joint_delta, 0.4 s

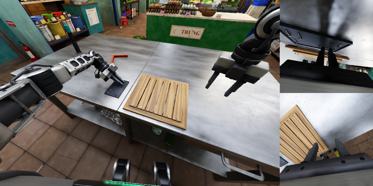R joints 85 62 -71 114 -86 105 -93, 391 -269 930, 0 0 -100, -57 -82 0, 54. L joints 71 25 -78 35 -56 85 -101, 561 157 780, -17 -71 -68, 97 -23 0, 12. Torso joints 318. Base. Head 4 48. Camera 118 6 1189, 66 5 -75, 8 -100 0

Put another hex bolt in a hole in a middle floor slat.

L496502501504501494502495 B500500500 E499500
